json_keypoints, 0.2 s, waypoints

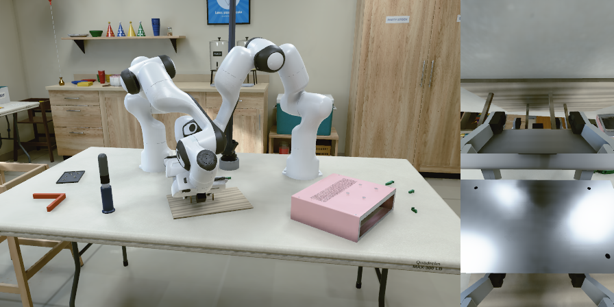R 460 -44 47, -63 -31 -72, -44 90 0, 80. L 363 -92 50, 47 23 -85, -43 90 0, 80. Camera 1748 316 617, -94 -17 -29, -17 99 -1
{"right": {"points": [534.8, -7.0, 132.6, 481.8, -88.8, 46.6, 437.5, 0.8, 46.7]}, "left": {"points": [306.9, -118.8, 152.6, 341.2, -46.5, 50.2, 384.5, -136.6, 49.9]}}

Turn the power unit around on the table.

{"right": {"points": [531.3, -8.5, 133.3, 478.4, -90.2, 47.1, 434.1, -0.5, 47.3]}, "left": {"points": [310.8, -117.0, 151.6, 345.1, -44.7, 49.2, 388.5, -134.8, 48.9]}}
